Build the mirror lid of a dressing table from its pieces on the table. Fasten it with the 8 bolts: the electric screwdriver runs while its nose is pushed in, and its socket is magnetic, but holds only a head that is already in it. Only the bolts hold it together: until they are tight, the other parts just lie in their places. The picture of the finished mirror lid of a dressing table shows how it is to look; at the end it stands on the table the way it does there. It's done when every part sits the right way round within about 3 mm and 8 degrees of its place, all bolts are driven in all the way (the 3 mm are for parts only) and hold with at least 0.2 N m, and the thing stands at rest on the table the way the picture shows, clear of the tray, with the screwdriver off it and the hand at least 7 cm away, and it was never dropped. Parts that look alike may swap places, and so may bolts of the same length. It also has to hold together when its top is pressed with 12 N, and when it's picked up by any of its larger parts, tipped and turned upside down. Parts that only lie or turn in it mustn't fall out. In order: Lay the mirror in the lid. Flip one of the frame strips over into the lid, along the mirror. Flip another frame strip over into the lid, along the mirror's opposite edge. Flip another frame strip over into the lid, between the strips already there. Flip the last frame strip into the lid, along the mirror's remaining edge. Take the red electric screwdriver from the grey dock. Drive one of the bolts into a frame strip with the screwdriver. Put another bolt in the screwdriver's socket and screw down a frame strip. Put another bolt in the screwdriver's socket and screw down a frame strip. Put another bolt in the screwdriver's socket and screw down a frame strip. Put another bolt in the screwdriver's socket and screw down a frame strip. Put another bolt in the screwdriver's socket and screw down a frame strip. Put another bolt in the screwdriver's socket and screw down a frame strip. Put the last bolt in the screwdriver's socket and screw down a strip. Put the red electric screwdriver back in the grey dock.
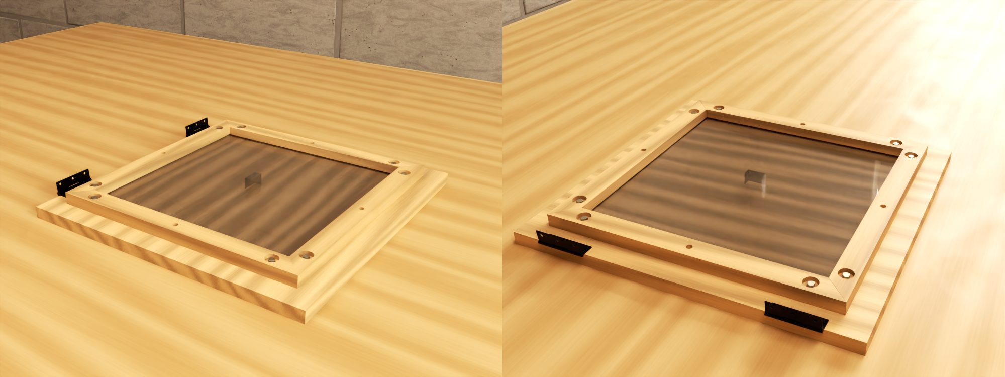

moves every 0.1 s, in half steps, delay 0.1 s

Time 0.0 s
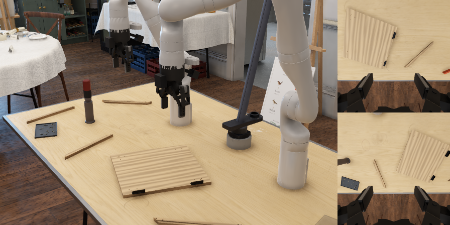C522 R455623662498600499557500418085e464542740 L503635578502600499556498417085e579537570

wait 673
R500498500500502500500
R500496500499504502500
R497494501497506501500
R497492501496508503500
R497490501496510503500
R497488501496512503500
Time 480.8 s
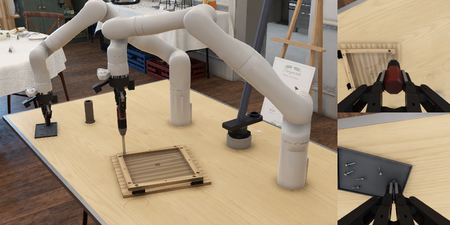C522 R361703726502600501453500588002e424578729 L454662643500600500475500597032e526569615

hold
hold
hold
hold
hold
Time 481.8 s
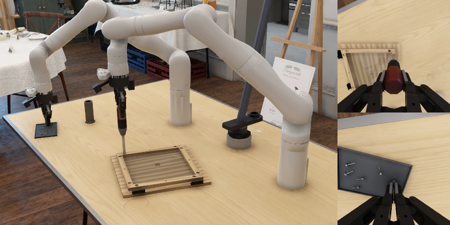C522 R361703726502600501453500588002e424578729 L454662643500600500475500597032e526569615

hold
hold
hold
hold
hold
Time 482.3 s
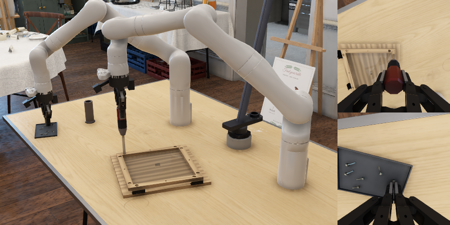C522 R361703726502600501453500588002e424578729 L454662643500600500475500597032e526569615

hold
hold
hold
hold
hold
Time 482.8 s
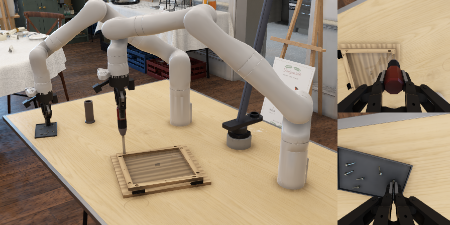C522 R361703726502600501453500588002e424578729 L454662643500600500475500597032e526569615

hold
hold
hold
hold
hold
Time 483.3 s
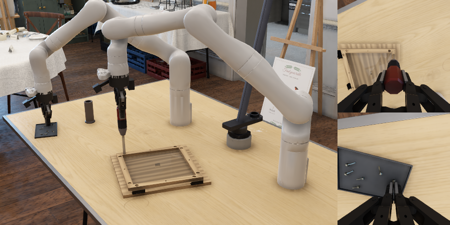C522 R361703726502600501453500588002e424578729 L454662643500600500475500597032e526569615

R500492500 L500506500
R500474500 L502500501
R507452492498496499500 L502494501
R522438478493488496500 L501492498
R542450457485478489500 L501484498
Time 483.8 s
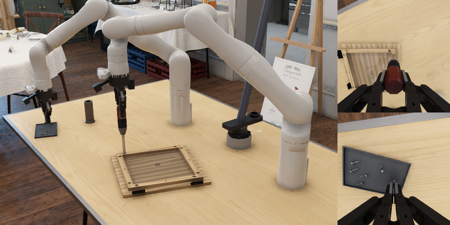C522 R361698725502600500452501588002e426575730 L454661643500600500475500597032e526569615

R559472439478470486500 L501476498
R572490428473464483500 L502462497
R577496424472462484500 L507456492
R576496425468464487500 L514438476
R575496423467464489500 L523424455
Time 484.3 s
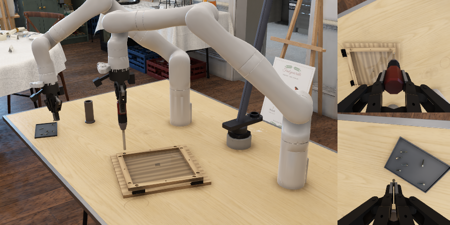C522 R377691709516597484431523569002e430570735 L455654642500600500476500597032e527567615

R575496427467464489500 L531428437
R577494424465466489500 L538444432
R576496425463468493500 L540458428
R577494424462468495500 L541466427
R578494426461468496500 L536474435
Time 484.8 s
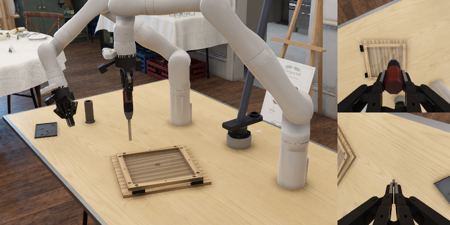C522 R397689689532587463417545532002e429572744 L463638626499600500476500597032e539554605

R577494428461470496500 L526482453
R574494424460472498500 L514490476
R572492424459474500500 L504496489
R573490426458476502500
R577488428455476502500
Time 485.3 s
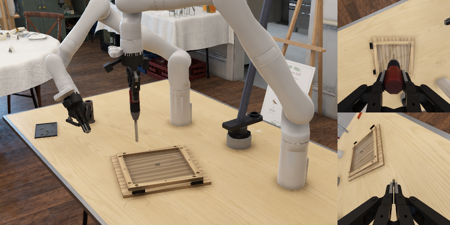C522 R420687667548568444414549486002e423583754 L469634615500600500475500597032e546549599

R578488426455478502500
R573492426454482504500 L500498500
R571494425453482506500
R571494425455484507500
R572492424455488507500
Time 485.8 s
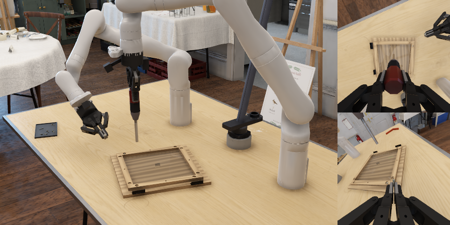C522 R438685649557546432418534454002e417600759 L469634615500600500475500597032e545549599

R573492422452490508500
R570494427457492508500
R569498433462494506500
R562502438472496505500
R552506444483498502500
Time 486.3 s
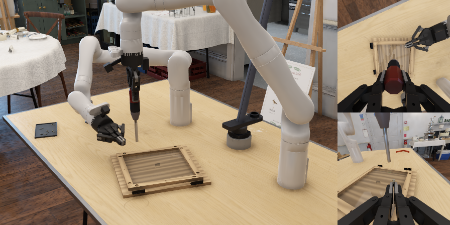C522 R457683628562521424422506438002e410630758 L469634615500600500475500597032e545549599

R539506455493500501500
R530508466
R516506479
R508502490
R501500498
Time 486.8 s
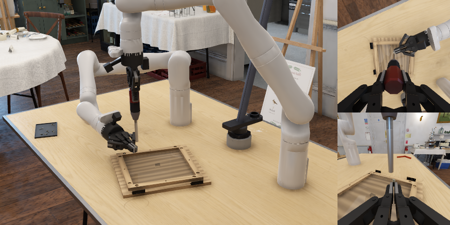C522 R467685617562515423422500437002e408642750 L469634615500600500475500597032e545549599

hold
hold
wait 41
R500500500501500498500
R502496501503500495500
R503494502509500489500
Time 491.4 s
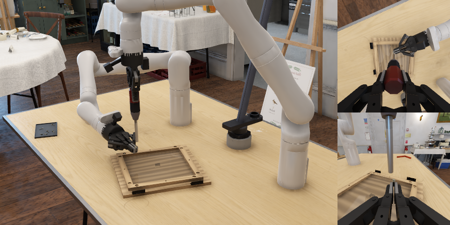C522 R467685617563515423422501437002e408642750 L469634615500600500475500597032e545549599

R506490501513500480500
R509488500516500475500
R508490502515500477500
R505492503511500483500
R503492502508500490500
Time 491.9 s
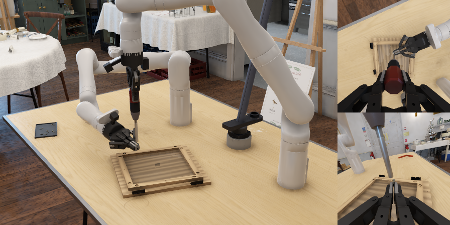C522 R469682618565513425424522438002e407638748 L469634615500600500475500597032e545549599

R502490501
R500490500
R500494500
R502496501
R503498502
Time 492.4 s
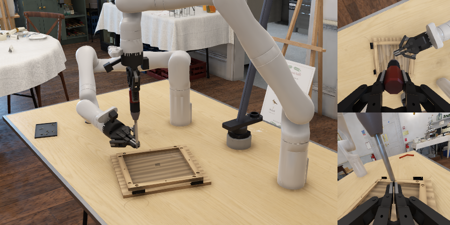C522 R469680618565513426425527439002e407636747 L469634615500600500475500597032e545549599

R503498504
R503498504497500501500
R502498501494500506500
R498498499490500510500
R497496498486500517500e502506505
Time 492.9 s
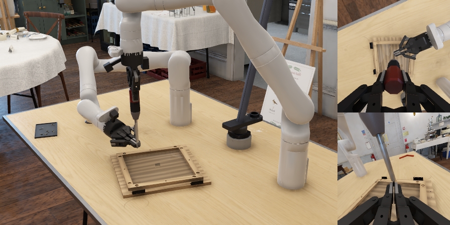C522 R469680619565513425425524439002e407637748 L469634615500600500476500597032e545549599

R497498496482500520500
R497498496482500520500
R497500498487500516500
R499498497491500511500
R499500497494500506500 L500500500500508500500
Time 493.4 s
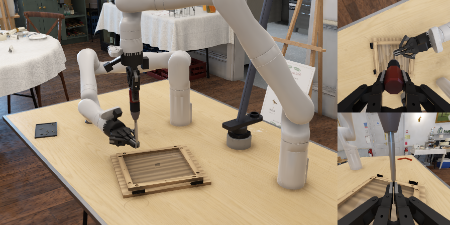C522 R469680618563513423422503437002e408640750 L469634615500600500475500597032e545549599

R498502499 L499500502500522500500
R498504499 L499502502502534501500
L500500500503538499500
L500498500503540499500
R498500499 L499500502502540501500
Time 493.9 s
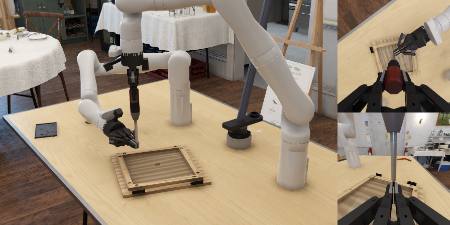C522 R468680617563513423423499437002e408641751 L469634615500600500497500600032e545549598

L499500502502538501500
L499500502501538498500
L500500500501538498500
L500500500503538499500
L502498501503538499500
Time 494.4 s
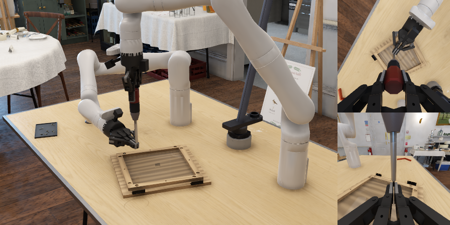C522 R468680617563513423423499437002e408641750 L468635615501600500534500594032e544550596

L500498500503538499500
L499498502503540499500
L500498500503540499500
L501498503503538499500
L501498503503538499500
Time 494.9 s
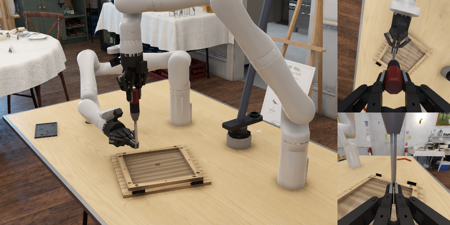C522 R468680617563513423423499437002e408641751 L468635616501600500569499573032e544550593

R501500498 L499498502501532498500
R501498498 L499498502503518499500
hold
R502496501
L501498503
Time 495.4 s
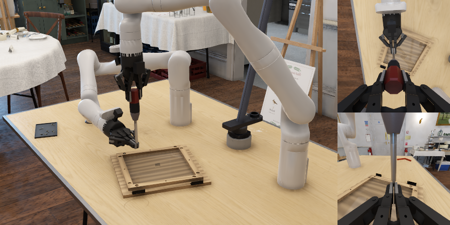C522 R468680617563513423422499437002e408641751 L468635616502600500581498559032e543550592

hold
hold
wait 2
L500500500502500501500
hold
hold
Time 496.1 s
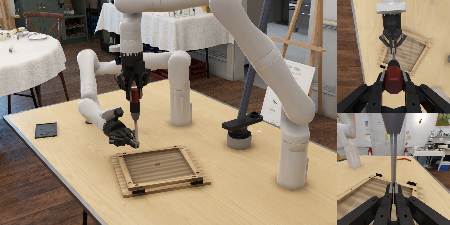C522 R468680618563513423422499437002e408640751 L468635616502600500581498559032e543550592

hold
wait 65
R500500500500500500514
R500500500500500500508
hold
hold
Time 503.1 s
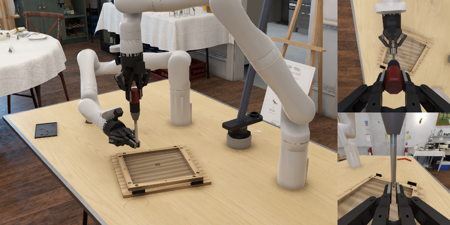C522 R469680617563513423423499437018e408640751 L468635617502600501581498559032e543550591

hold
R490498513
R478496527501500498500
R462496539511502492500 L512496495
R456500546522502485500 L526496490
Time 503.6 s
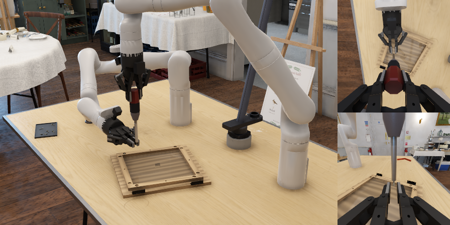C522 R466679620562513423422500437014e409639754 L468635616502600501581498559032e543550591

R451500546533506477503 L550502480
R455502539542508473503 L573514472
R458502534546510471496 L585522467
R458504534546512471500 L588522465498500499500
R461506533544512470500 L591524464
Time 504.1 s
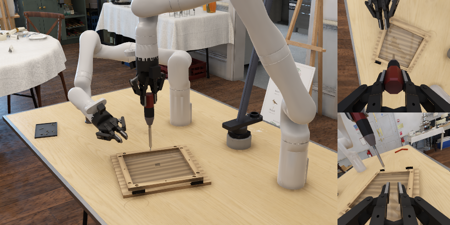C522 R454679632561525425422535448016e411618757 L483638611501600501581499559032e558542587

R459506532543514471500 L592526466
R458506534545516472500e518420471 L592526466
R458506534545518472500 L592526466
R459506532543520471500 L585528470
R458508534542520473500 L574532475
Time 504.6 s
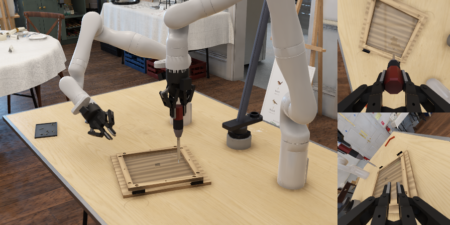C522 R443680641559539429432571482012e416597752 L508646601501600500581499559032e580534586

R458506534544522474500 L548532483
R460506535544524474500 L521530491
R458506534541526475500 L504518497
R459506537540526477500
R459504537540528477500 L500498500
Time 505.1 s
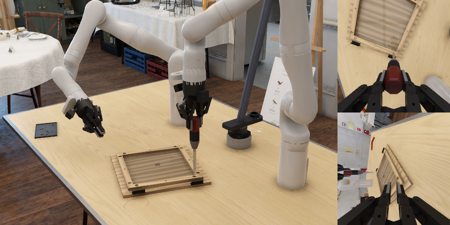C522 R432682651555551435454584527012e422583744 L519654597502600500581498559032e586533587

R460504535540530477500
R458506534540530477500
R459506532539530478500
R458506534538532480500
R460506535538536480500
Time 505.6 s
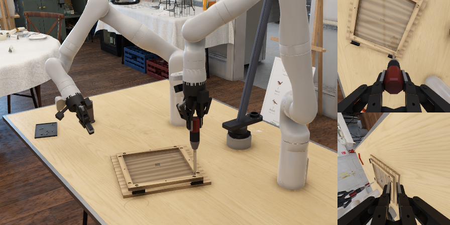C522 R421683660551563441485573566012e426574736 L519654597502600500581498559032e586533587

R458504534538536482500
R456504533538536482500
R456504533537538484500
R456506533534540484500
R455506535534540484500
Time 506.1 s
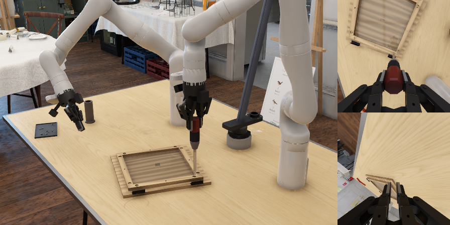C522 R408684670543575449528542586012e430570726 L519654597502600500581498559032e586533587

R457508536534540484500
R457506536533542486500
R459506537532544488500
R459504537531544490500
R459506537531544490500
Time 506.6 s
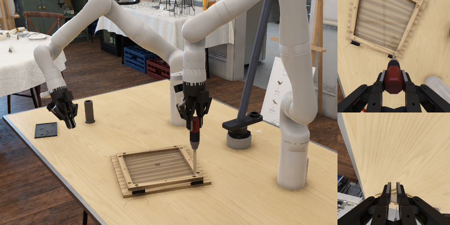C522 R396686680535584458565511575012e431569719 L519654597502600500581498559032e586533587

R457506536530546491500
R458506534527546492500
R458506534526548494500
R457506536528548495500
R456504533525548496500
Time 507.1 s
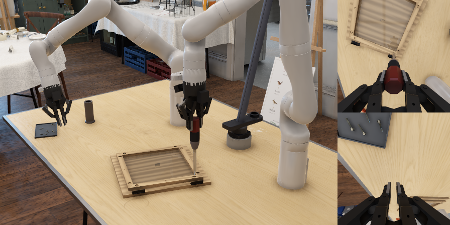C522 R385687689526591467589491544012e431570714 L519654597502600500581498559032e586533587

R454504534524550497500
R456504537524550497500
R457502536523550499500
R458504538522550501500
R459506537520552502500
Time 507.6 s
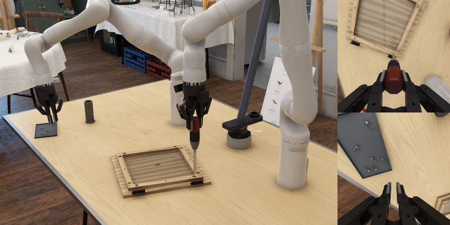C522 R373688698516596478598483495012e430574707 L519654597502600500581498559032e586533587

R457506536519552504500
R457502536518552505500
R458504538518552505500
R459506537517552507500
R462514531514548508500
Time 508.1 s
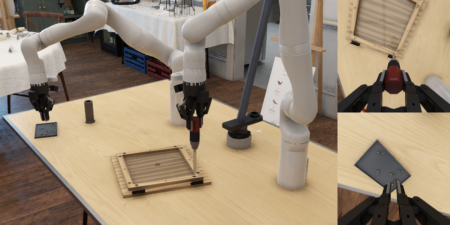C522 R360689710504600492581492442012e427579701 L519654597502600500581498559032e586533587

R466526529512542507500
R478536520507526504500
R490538506503510504500
R498526503
R502510501500500500500
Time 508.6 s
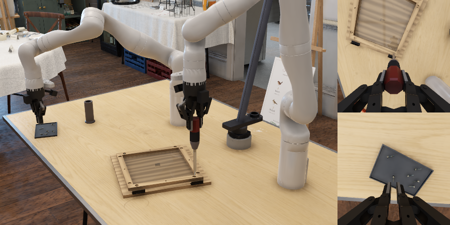C522 R354696715499600499564500423012e425585698 L519654597502600500581498559032e586533587

R498498499
hold
hold
hold
hold
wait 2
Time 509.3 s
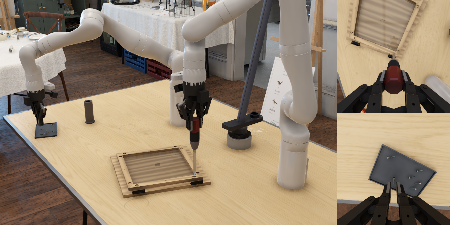C522 R354698715499600499564500423012e424586698 L519654597502600500581498559032e586533587

hold
hold
hold
hold
hold
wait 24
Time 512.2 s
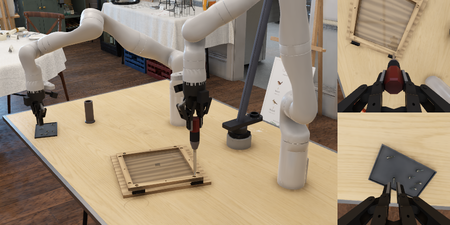C522 R354698715499600499564500423012e424586698 L519654597502600500581498559032e586533587

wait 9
L499504502
L497510505
L497512505
L499508502
L500506500
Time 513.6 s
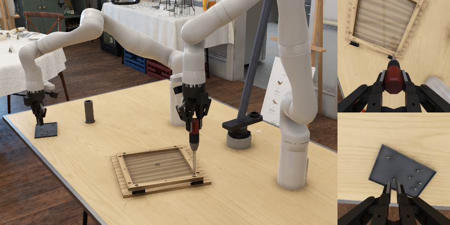C522 R354698715499600499564500423012e424586698 L519656598502600500581499559032e584533586

L498502499
L501500498
hold
L502500501
hold
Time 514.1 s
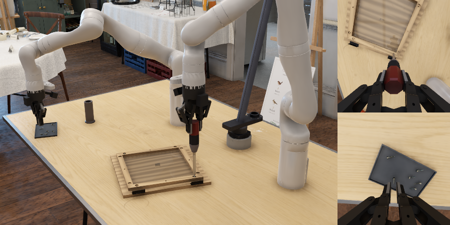C522 R354698715499600499564500423012e424586698 L519657598502600500581498559032e584533586

L499500502
L498500499
hold
L503498499
hold
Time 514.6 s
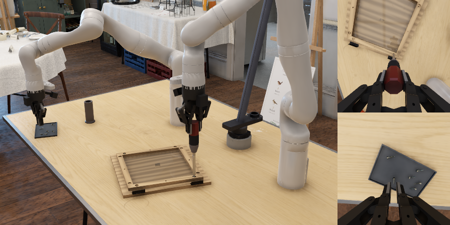C522 R354698715499600499564500423012e424586698 L519658598502600500581498559032e584533586

L501498503
L499500502
L500504500
hold
hold
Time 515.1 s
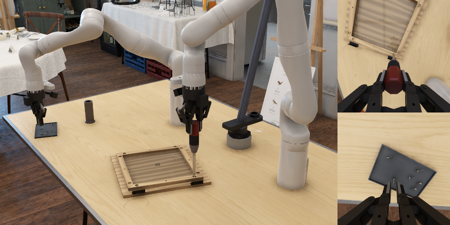C522 R354698715499600499564500423012e424586698 L519658598502600500581499559032e584533586

hold
hold
hold
hold
hold
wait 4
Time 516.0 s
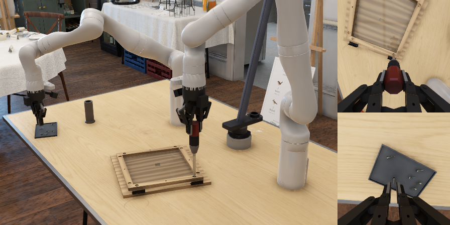C522 R354698715499600499564500423012e424586698 L519658598502600500581499559032e584533586

hold
hold
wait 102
R500502500500500500503 L500500500
R501514498500500500503 L498504499
R503524499500500500503 L498510499
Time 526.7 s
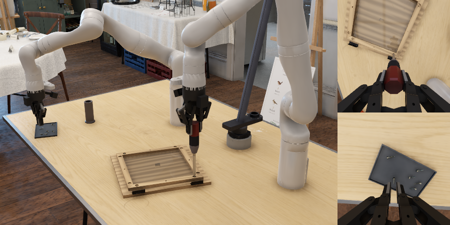C522 R354698715498600499564500423012e424586698 L519658598502600500581499559032e583533586

R502526501500500500495 L500512500
R498516503 L500510500
R499514502 L501510498
R500512500 L501508498
R500506500 L501508498
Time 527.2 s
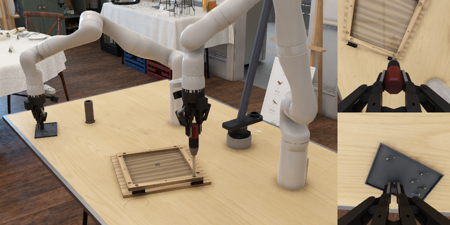C522 R354703715498600498564500423010e423589698 L518660598502600500581498559032e582534586

R500504500500500500489
L501508498
hold
hold
hold
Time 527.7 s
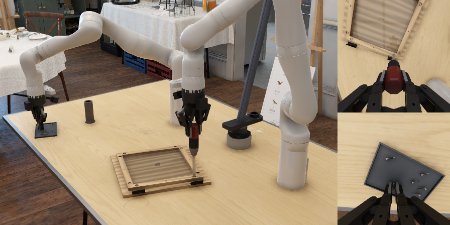C522 R354703715498600498563500423006e423589698 L518661598502600500581498559032e581534586

L501508498
hold
R503502502 L501510498
R505496503
R506498506 L502508501
